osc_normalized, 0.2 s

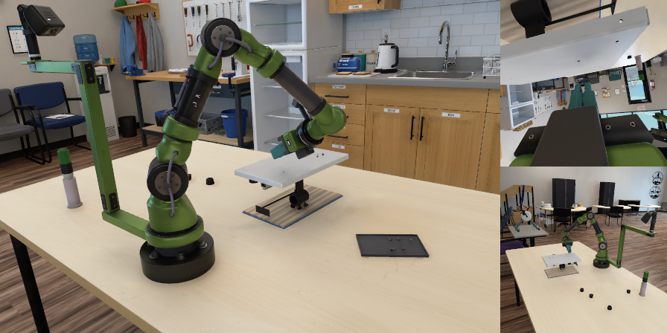R 337 -46 948, 15 84 -52, -99 17 -1, 6. Camera -481 -666 1258, 71 63 -32, 65 -76 -6

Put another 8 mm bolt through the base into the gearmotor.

[0.206, 0.002, 0.054, -0.308, 0.045, -0.006, 0.92]
